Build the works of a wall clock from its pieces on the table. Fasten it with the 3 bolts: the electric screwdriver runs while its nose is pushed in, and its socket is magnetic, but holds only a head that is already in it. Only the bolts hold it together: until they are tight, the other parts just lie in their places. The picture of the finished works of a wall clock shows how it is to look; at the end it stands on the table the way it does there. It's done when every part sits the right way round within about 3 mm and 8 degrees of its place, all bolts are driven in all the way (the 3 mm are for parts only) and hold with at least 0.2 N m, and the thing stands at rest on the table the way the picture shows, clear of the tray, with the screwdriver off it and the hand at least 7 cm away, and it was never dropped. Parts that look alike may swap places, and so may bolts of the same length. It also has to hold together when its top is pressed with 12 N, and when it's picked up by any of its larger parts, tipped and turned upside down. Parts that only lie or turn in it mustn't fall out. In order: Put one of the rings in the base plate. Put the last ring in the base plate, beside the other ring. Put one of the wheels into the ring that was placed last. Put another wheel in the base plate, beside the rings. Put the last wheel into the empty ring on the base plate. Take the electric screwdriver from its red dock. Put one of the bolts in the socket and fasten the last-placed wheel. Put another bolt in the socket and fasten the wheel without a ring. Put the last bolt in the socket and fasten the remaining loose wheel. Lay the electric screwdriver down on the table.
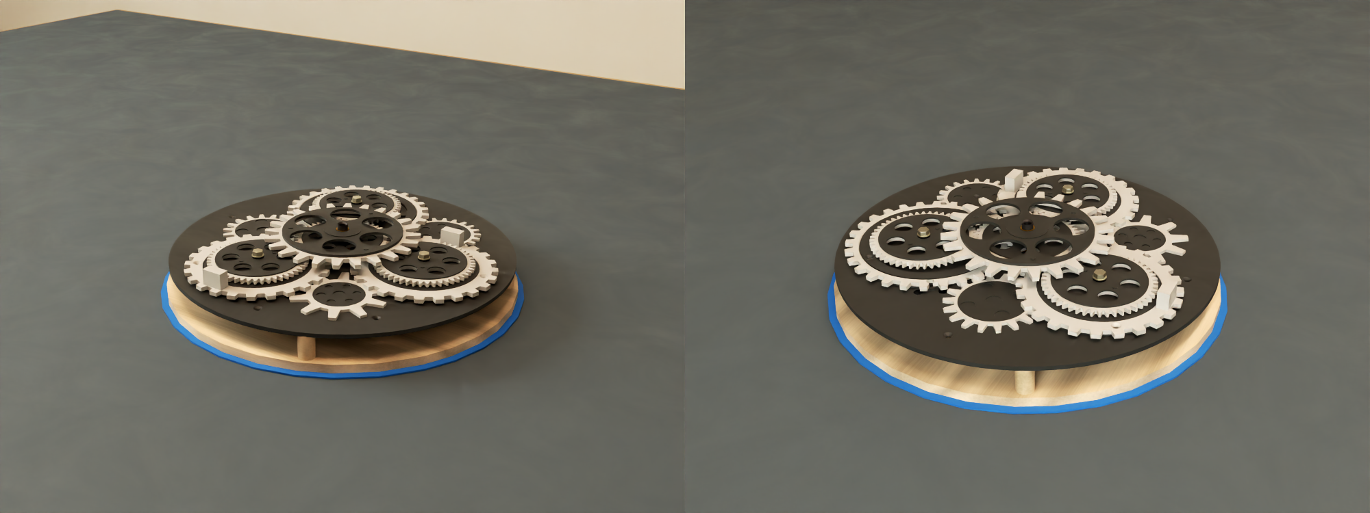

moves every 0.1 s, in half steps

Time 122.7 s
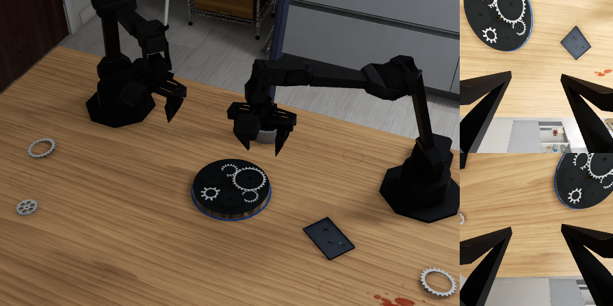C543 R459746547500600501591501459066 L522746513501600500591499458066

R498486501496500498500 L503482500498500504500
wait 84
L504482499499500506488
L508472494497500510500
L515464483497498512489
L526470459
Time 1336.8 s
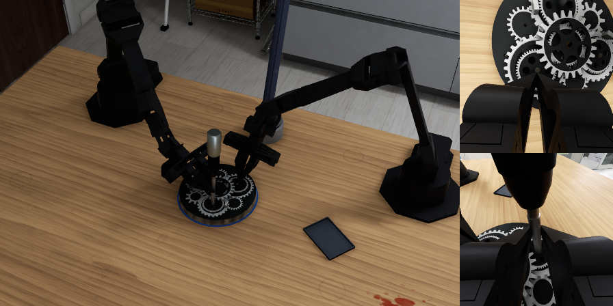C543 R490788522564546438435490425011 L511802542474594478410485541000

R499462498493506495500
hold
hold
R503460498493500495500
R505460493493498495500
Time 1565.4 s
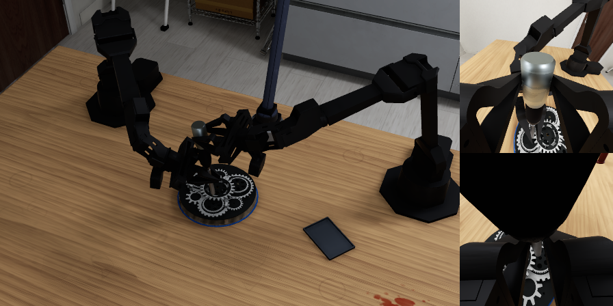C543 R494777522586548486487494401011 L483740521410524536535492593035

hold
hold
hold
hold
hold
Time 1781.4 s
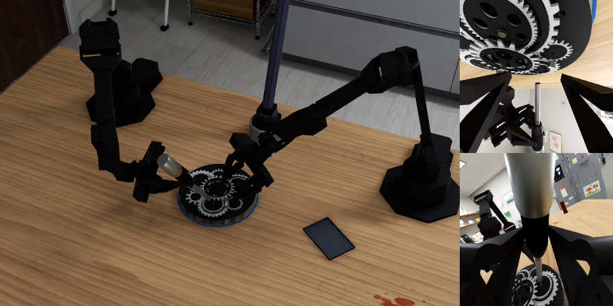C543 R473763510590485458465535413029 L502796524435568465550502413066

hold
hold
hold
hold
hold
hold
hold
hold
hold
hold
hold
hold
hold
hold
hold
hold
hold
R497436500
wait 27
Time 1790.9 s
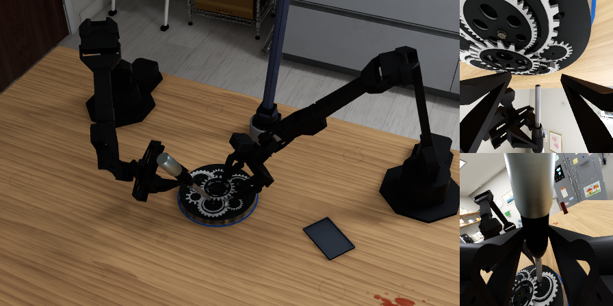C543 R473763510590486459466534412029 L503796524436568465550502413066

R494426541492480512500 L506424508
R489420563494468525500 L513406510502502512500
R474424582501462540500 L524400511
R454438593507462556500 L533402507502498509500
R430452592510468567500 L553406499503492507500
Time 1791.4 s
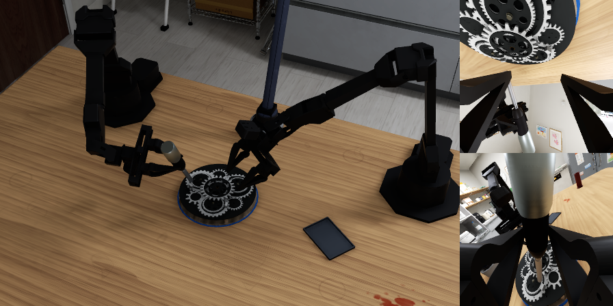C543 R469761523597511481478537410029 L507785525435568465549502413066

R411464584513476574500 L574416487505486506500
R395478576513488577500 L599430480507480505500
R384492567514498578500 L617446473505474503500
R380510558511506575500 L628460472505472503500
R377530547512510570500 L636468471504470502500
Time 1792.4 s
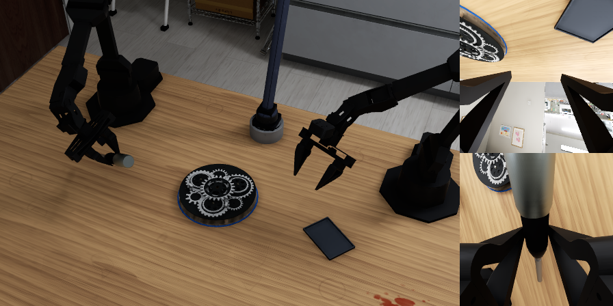C543 R428780544551586498446530422029 L551778516452572450575504434066

R368532539501508558500 L607510484503478500500
R362528541502508560500 L578508489501484502500
R362524541502506560500 L551502493
R366516540501504558500
R376512537500502554500 L514494499500498503500
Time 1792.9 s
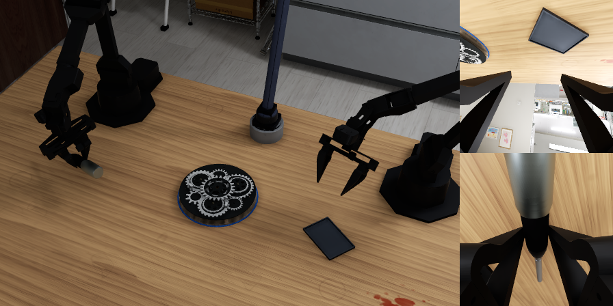C543 R400791554512599504434511426029 L567781513458573446581504442066

R401522533499500544500
R429540526501500530500 L503492500
R457544519501500517500
R475542510
R487530506
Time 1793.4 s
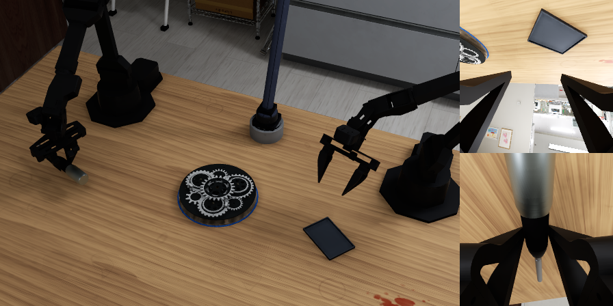C543 R389799558496600507433502426029 L567781513458573446581504442066

R491516502
hold
hold
R497498500
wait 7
R496502498
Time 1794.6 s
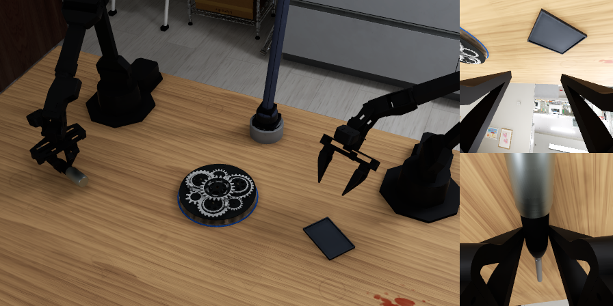C543 R388802559495600507433502426029 L567781513458573446581504442066

R495508497
R495516497
R496520498
R497520500
R497518500
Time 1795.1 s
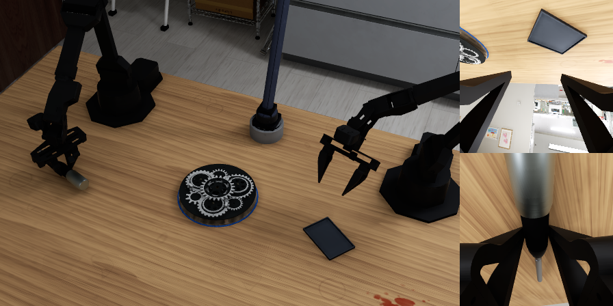C543 R388805559495600507433502426029 L567781513458573446581504442066

R497512500
R496508498
R496504498
hold
hold
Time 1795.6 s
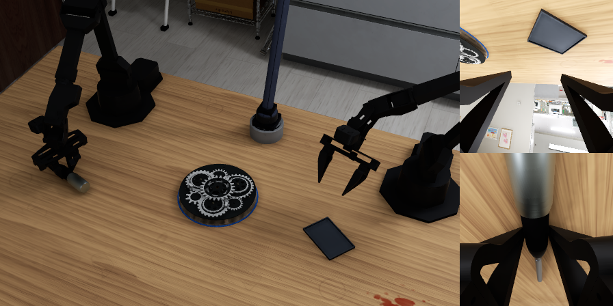C543 R388807559495600507433502426029 L567781513458573446581504442066

hold
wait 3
R498496497497502502519
R498492494
R498488491
R499488493496500501500
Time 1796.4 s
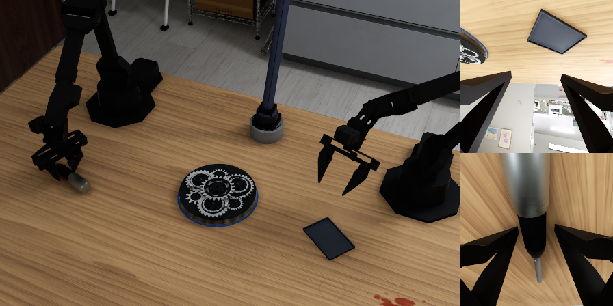C543 R388807559495600507433502426048 L567781513458573446581504442066

R499488493496498501500
hold
R498486491
R498480488494498502500
R499470486491498502500
R499460486
R498446484
R496426485
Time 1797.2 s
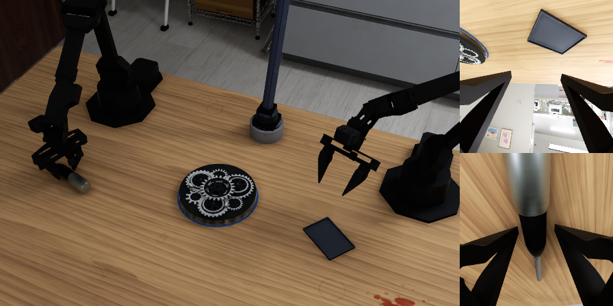C543 R388806559495600507433502426048 L567781513458573446581504442066

R494410487
R497400490
R498400491
R499414493
R499432493
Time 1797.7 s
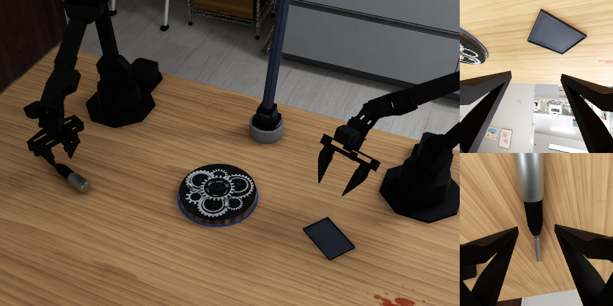C543 R388793559495600507433502426048 L567781513458573446581504442066

R498450491491498502500
R498462491
R498468491
hold
hold
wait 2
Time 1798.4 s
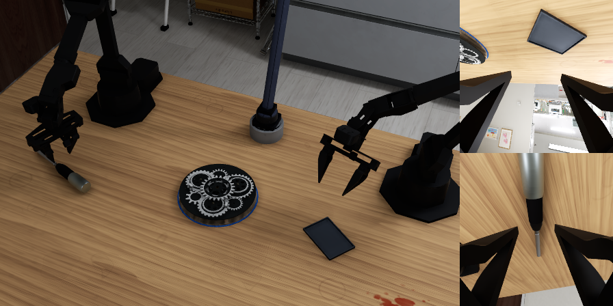C543 R388790559496600507434502425048 L567781513459573446581504442066

hold
hold
hold
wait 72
R501480492494498502487
R507490487496492501500
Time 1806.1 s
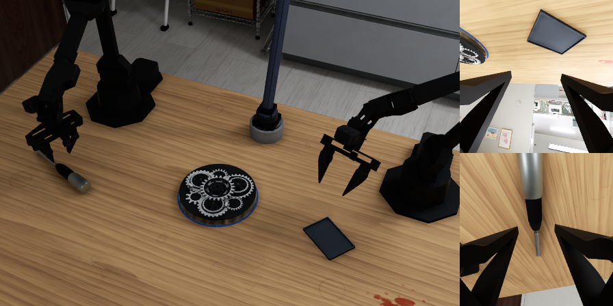C543 R388790559495600506434502425048 L567781513459573446581504442066

R520496477498482501478
R539496459498468501500
R562494440498454501500
R589488429497442502500
R609482425495434504500
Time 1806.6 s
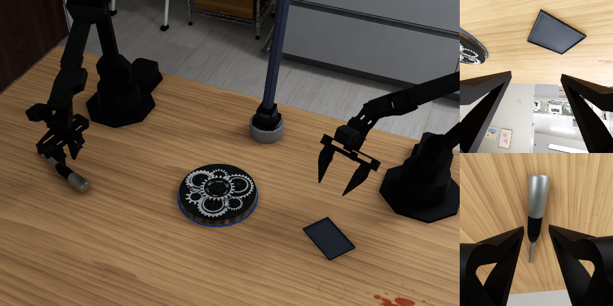C543 R396790552494600505451502413029 L567781513459573446581504442066

R622482428495430504500
R628482433494430502500
R635486441496430501500
R639488450496432501500
R643490458495434504500
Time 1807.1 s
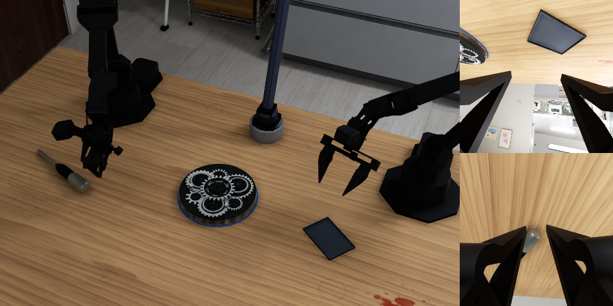C543 R421788540492600500496499400026 L567781513459573446581504442066

R645492466494434502500
R647494475494436502500
R647494485496436501500
R647490495494438502500
R646488504494438502500
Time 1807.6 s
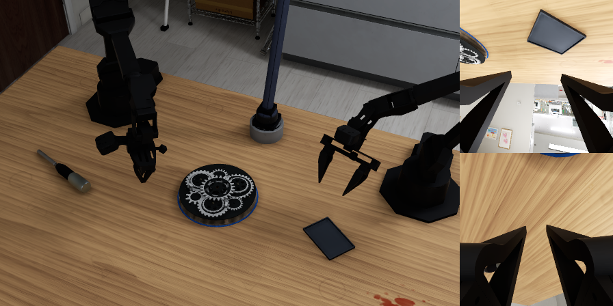C543 R446789536492600495535498406026 L567781513459573446581504442066

R646486509494440502500
R638488513496444501500
R621496514494452499500
R594508515494462499500
R560524514496476501500
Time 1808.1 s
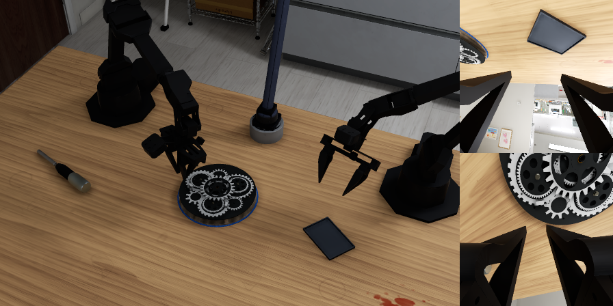C543 R473789539494599490568497427026 L567781513459573446582504442066

R535530508497486500500
R517526505
R505520503
hold
hold
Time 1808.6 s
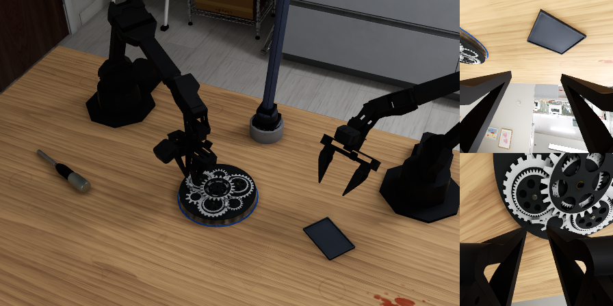C543 R477795541494599490572497431026 L567781513459573446582504442066

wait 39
R503494498
hold
hold
hold
hold
hold
hold
hold
hold
hold
hold
hold
hold
hold
hold
hold
hold
hold
hold
hold
hold
hold
hold
hold
R503494498
R502498496
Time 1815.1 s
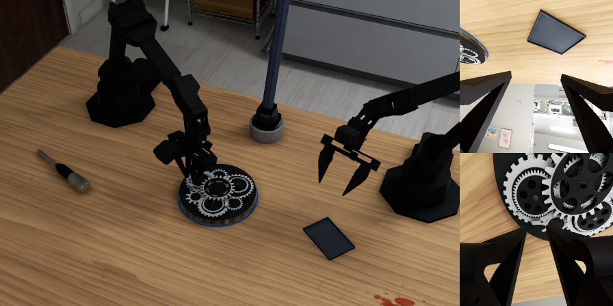C543 R477795541494599490572497431026 L567781513459573446582504442066

R500504497
R501510494
R499514496
R501516494
R498514494498500501494
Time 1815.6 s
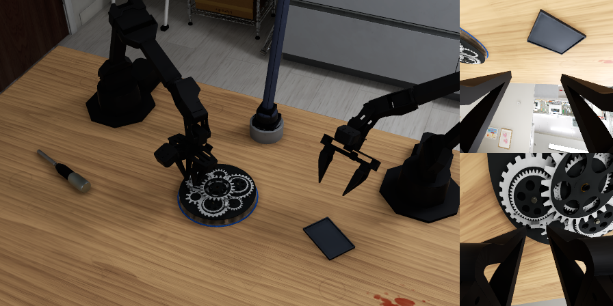C543 R477798541494599489573497431026 L567781513459573446582504442066

R499514496
R500510497
R500508497
hold
R500502500
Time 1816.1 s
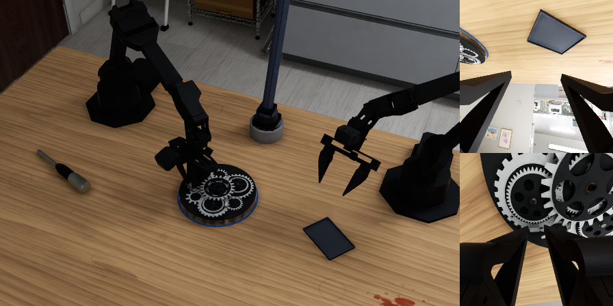C543 R477800540493599490573498431020 L567781513459573446582504442066

hold
hold
hold
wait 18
R502492499499502498500
R500492500499506498500
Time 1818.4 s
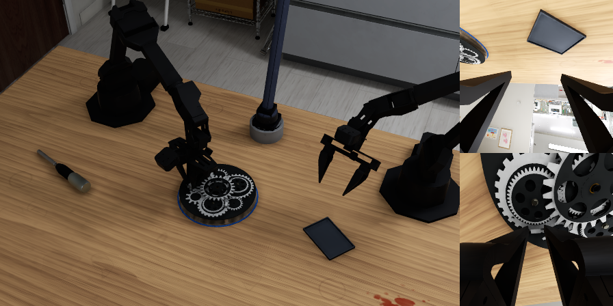C543 R477801541493599490573498431020 L567781513458573446582504442066

R500486503499514498500
R500478503498524497500
R499472506499530496500
R499468506498534494500
R499466506496536495500
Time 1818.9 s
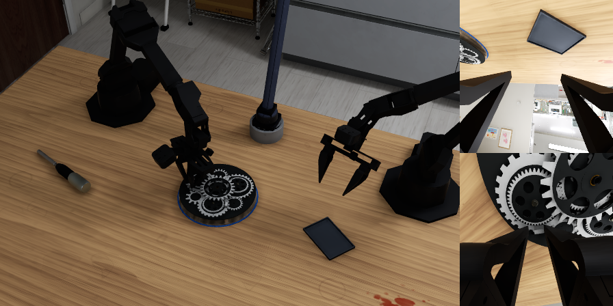C543 R476801542492599492561499421020 L567781513458573446582504442066

R498464504496538495500
R498462504496538495500
R498460504495538494500
R500460503495538494500
R501460504495536494500
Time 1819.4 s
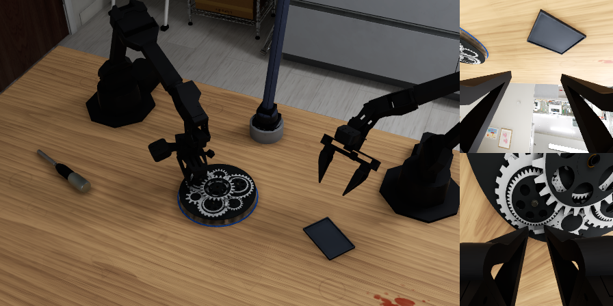C543 R475801544490599496538500408020 L567781513458573446582504442066

R501460504495536494500
R502460506495538494500
R502460506496538495500
R501462507496538495500
R503462507496536495500
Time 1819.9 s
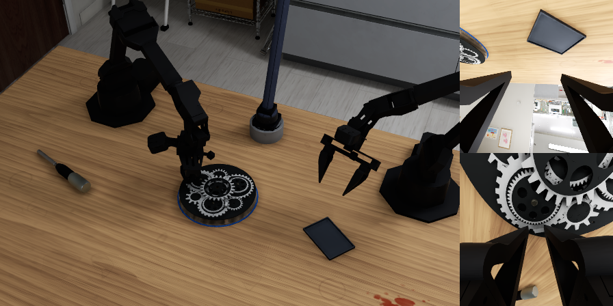C543 R474800546490599500516502401020 L567781513458573446582504442066

R505464506495536494500
R505464506495532494500
R505464506495528494500
R504466505496524495500
R504466505496522495500
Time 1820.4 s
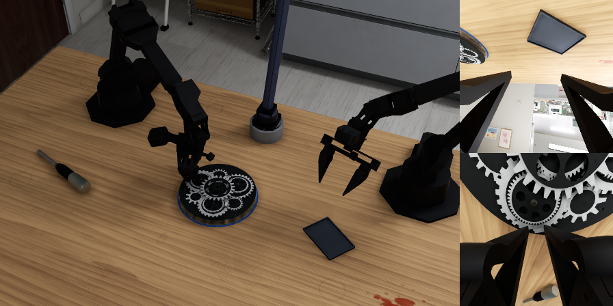C543 R475800548490599504492503400020 L567781513458573446582504442066

R505466503496518495500
R506466501493516495500
R504468499493514495500
R504468499
hold
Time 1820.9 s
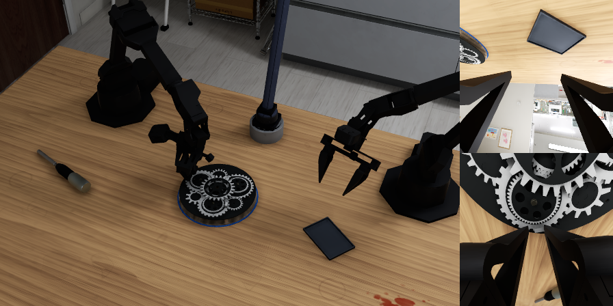C543 R475800549490599506481504402020 L567781513458573446582504442066

hold
R505466496493502495500
hold
hold
hold
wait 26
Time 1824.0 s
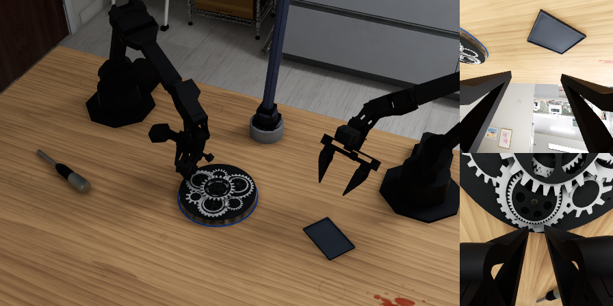C543 R475800550490599506480504402020 L567781513458573446582504442066

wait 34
R506468495493500495495
hold
hold
hold
hold
hold
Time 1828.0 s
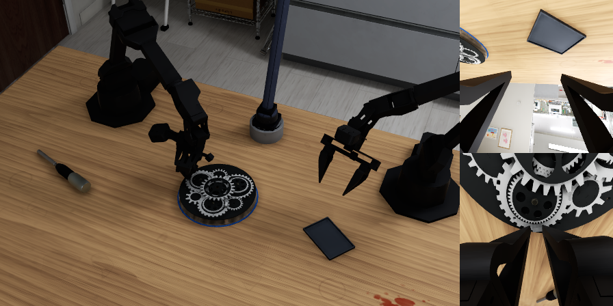C543 R475800550490599506480504402015 L567781513458573446582504442066

R506468495493500495515
hold
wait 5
R508468494
R509470493
R510460490
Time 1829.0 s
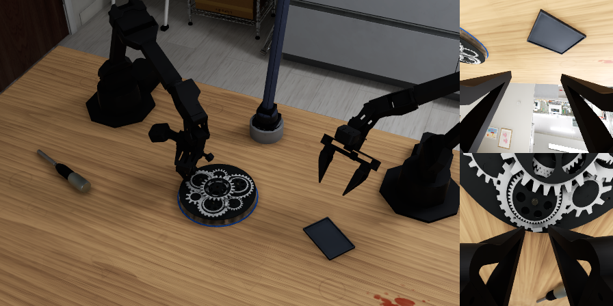C543 R475800550491599506480504402030 L567781513458573446582504442066

R510446490
R510430490
R509416493
R508406494
R508406494
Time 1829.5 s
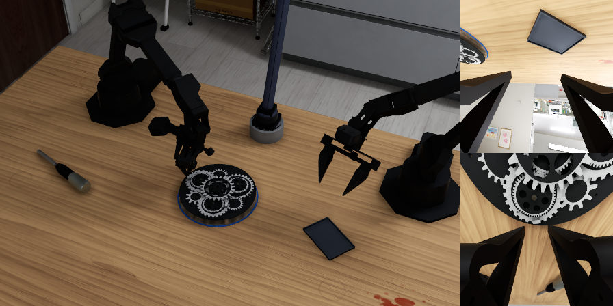C543 R475793549490599507480505402030 L567781513458573446582504442066

R508418494
R506434495
hold
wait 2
R508458494
hold
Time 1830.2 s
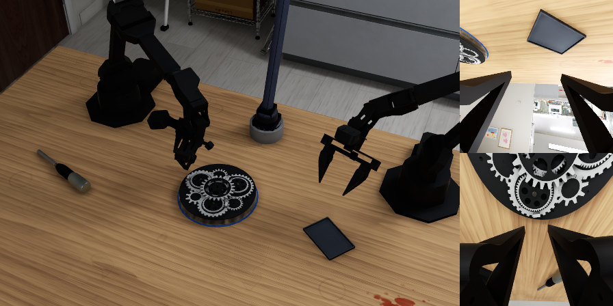C543 R475789549490599507480505402030 L567781513458573446582504442066

hold
hold
hold
hold
hold
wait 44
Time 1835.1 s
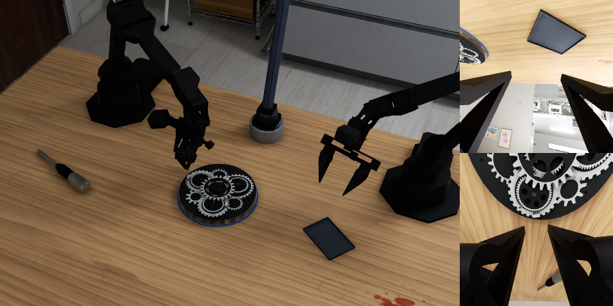C543 R475788549490599506480504402030 L567781513458573446582504442066

R505464496493500495511
R496462501
R484460505495500497518
R458448515
R433436522495500497516
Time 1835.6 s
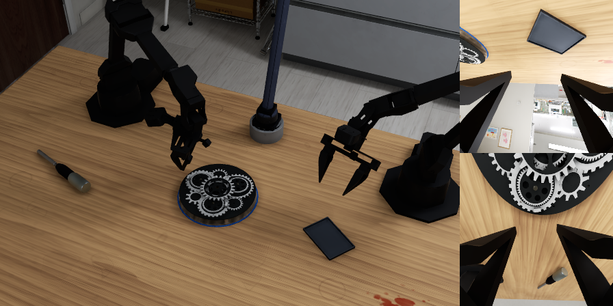C543 R472787551490599507480505402058 L567781513458573446582504442066

R409422534
R393414542493500498500
R387414554
R387420564
R391430575493500498500
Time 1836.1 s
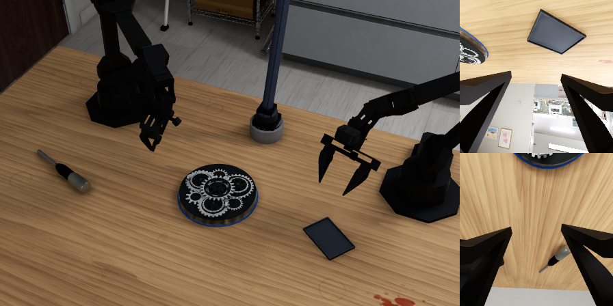C543 R452776560490599507480505402066 L568781513458573446582504442066

R393442580
R402454579
R415466570
R437476553494500499500
R459482535
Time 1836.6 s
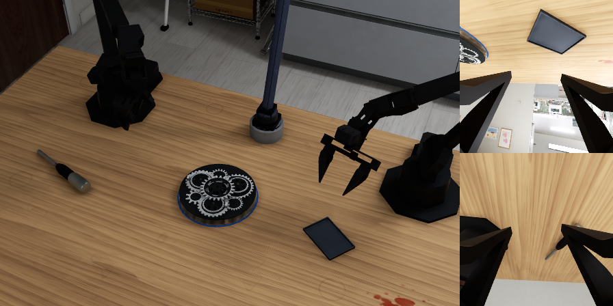C543 R436770573490599506480504402066 L568781513458573446582504442066

R478486520
hold
hold
hold
hold
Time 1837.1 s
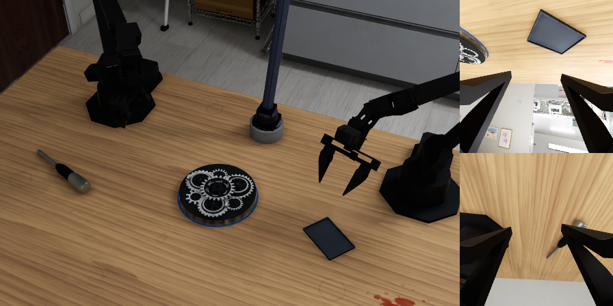C543 R435770575490599506480504402066 L567781513458573446582504442066

hold
hold
hold
hold
hold
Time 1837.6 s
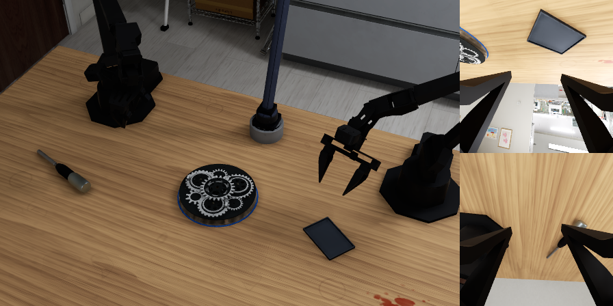C543 R435770575490599506480504402066 L567781513458573446582504442066

done
